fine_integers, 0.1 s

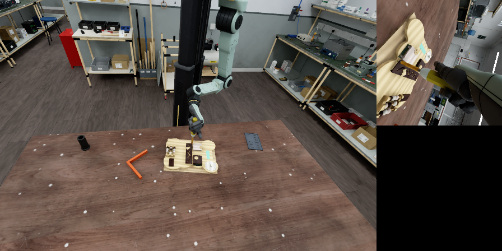R 97 -435 923, -19 -89 -41, 98 -17 -9, 0, tips 80 115 95, 28 41 86, 6 39 69, -16 37 60. Base. Camera 347 -1039 1592, -28 68 -68, 89 45 9
9677,-43507,92327,16478,14692,-11557,0,7955,11468,9491,2828,4086,8584,640,3888,6924,-1585,3688,5957,0,0,0

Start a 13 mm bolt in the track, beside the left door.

9749,-43535,91993,16345,14631,-11677,0,7871,11398,9557,2860,4114,8335,641,4241,6848,-1586,4183,5848,-2,1,0
